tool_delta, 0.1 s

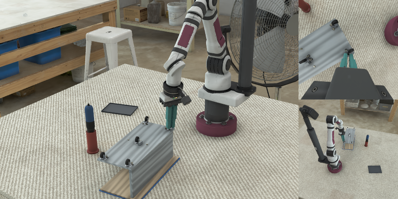R 52 738 1422, -6 98 16, 90 -1 43, 6. Camera 887, -1 41 91, 100 3 0

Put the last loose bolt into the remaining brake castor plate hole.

R499500503500500500497
